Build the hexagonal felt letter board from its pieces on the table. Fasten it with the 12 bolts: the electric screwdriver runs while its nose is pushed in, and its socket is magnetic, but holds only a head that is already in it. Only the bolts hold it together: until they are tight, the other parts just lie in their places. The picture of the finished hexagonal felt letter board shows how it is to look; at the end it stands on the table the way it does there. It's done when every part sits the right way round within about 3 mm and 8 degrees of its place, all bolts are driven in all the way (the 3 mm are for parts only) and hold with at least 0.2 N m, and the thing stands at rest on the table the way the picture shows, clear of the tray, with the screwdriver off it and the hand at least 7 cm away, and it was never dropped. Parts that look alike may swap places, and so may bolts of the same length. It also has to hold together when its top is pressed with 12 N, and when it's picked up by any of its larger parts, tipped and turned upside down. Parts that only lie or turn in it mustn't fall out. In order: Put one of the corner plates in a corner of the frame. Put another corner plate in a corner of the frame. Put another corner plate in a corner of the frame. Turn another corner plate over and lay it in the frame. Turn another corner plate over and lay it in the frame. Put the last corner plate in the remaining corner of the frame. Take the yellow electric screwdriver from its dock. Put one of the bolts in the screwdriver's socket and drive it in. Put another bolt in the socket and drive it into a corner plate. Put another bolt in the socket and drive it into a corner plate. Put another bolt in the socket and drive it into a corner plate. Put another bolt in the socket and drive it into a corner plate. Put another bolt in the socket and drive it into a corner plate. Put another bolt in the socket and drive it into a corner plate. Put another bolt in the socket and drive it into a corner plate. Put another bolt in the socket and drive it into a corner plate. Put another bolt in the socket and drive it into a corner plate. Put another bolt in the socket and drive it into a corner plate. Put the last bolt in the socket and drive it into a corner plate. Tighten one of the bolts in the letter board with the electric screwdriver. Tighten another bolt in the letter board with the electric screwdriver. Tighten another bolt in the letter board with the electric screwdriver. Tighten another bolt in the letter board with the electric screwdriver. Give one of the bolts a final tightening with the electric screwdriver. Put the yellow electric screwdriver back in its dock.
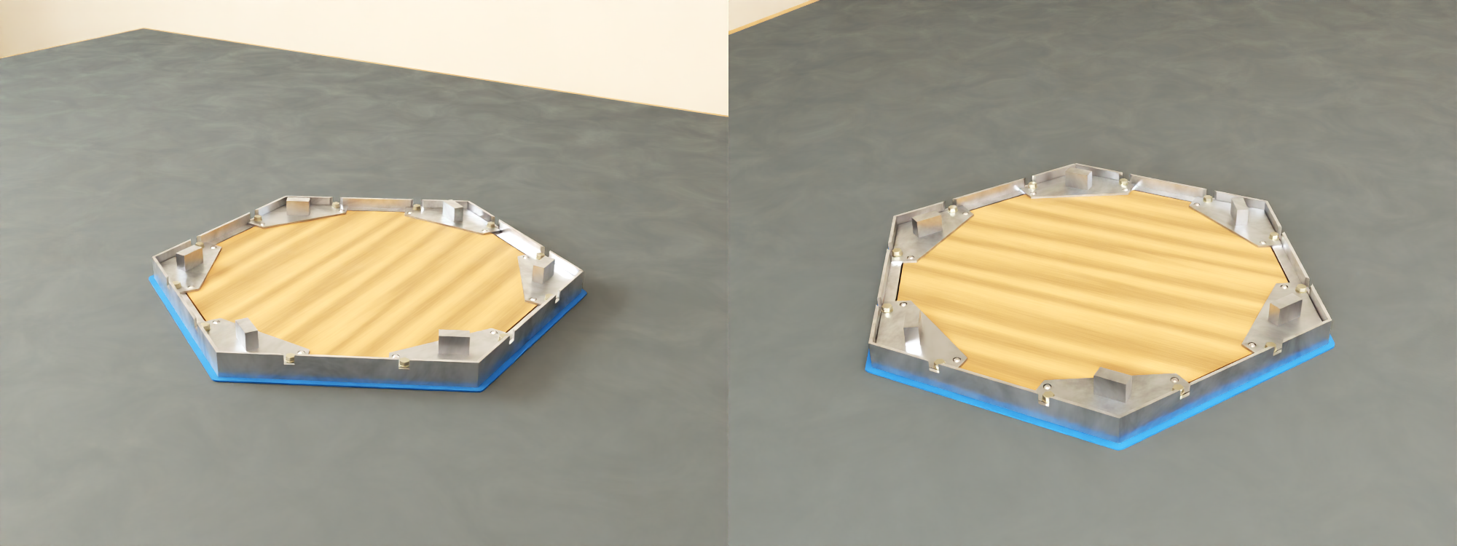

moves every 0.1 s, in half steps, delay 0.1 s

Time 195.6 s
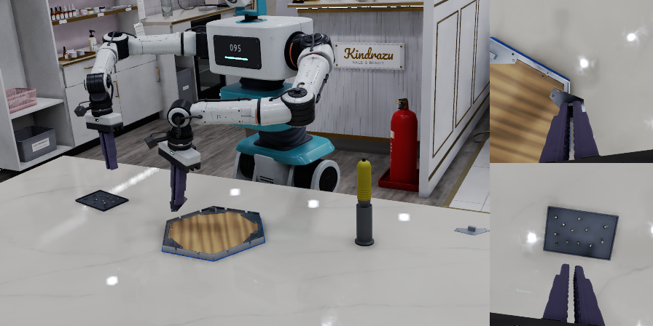C519 R382651701503600497425504567008e382566776 L438658636488598514439481577007e523592628

R493502502503500503500 L493528475479518481500
L495528479484514485500
L495524485490508493500
L495518490
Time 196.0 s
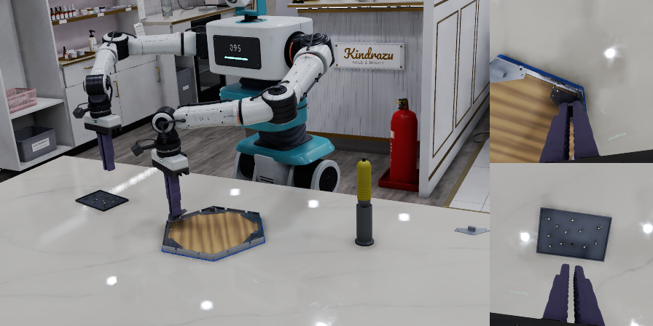C519 R381651702501600500426501567008e382566774 L436664631501600501448499585007e512591632

hold
hold
hold
hold
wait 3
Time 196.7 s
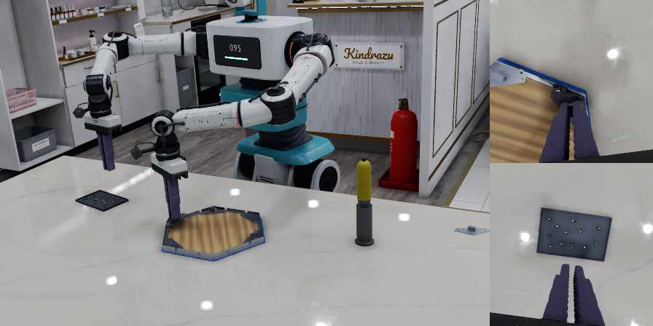C519 R381651702501600499425501567008e382566774 L436665630501600501448500585007e511592632

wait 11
L499504499
L499508499501500499500
L499512499
L497510500
L496508502
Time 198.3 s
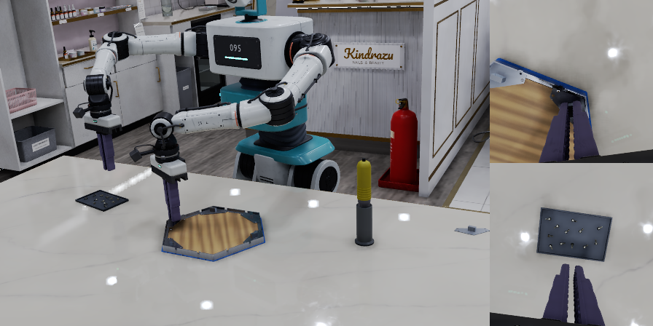C519 R381651702501600499425501567008e382566774 L435667630501600501448500585007e510592633

L496504502
L499504501
L499504501
L500506500
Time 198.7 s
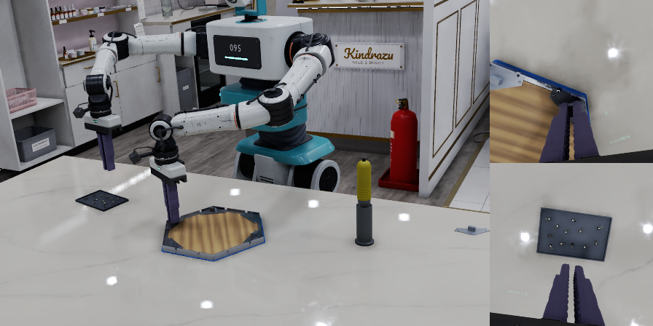C519 R381651702501600499425501567008e382566774 L435668630501600501448500585007e509593634

L500506500
L501504501
hold
hold
